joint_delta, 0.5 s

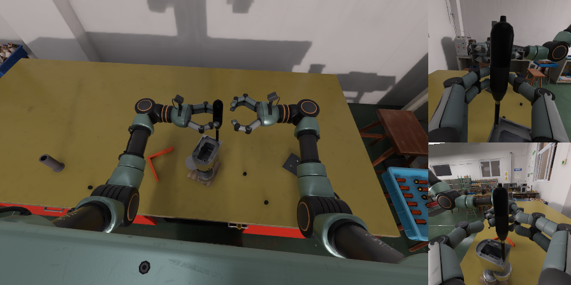R joints 26 0 72 91 -96 7, 533 -8 359, -10 99 0, 99 10 0, 48, tips 0 -33 129, 12 32 131, -12 32 131. L joints 22 5 71 94 -93 4, 532 40 330, -3 -100 0, -100 3 0, 26, tips 0 21 145, 12 -22 146, -12 -22 146. Torso joints 836. Base. Camera 124 7 824, 54 5 -84, 10 -100 0

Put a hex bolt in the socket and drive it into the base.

Rt500500500i500500500m500500500 L500500494500500494485t500475489i500519493m500519493 B500500500
